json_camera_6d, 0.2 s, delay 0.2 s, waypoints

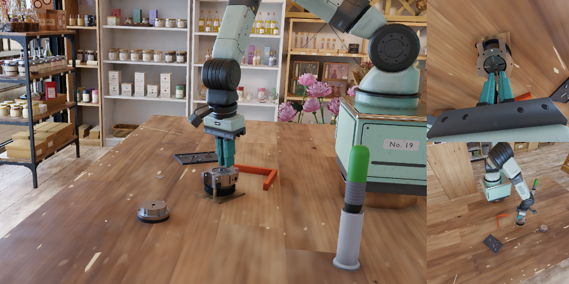R 33 48 1158, 6 93 36, -75 -19 63, 10. Camera 430, 3 -97 -26
{"arm": {"position": [0.033, 0.048, 1.158], "rotation": [-0.659, 0.309, -0.686, -0.749, -0.193, 0.634], "gripper": 0.010}}

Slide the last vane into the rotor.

{"arm": {"position": [-0.026, 0.034, 1.174], "rotation": [-0.851, 0.229, -0.472, -0.519, -0.233, 0.822], "gripper": 0.020}}
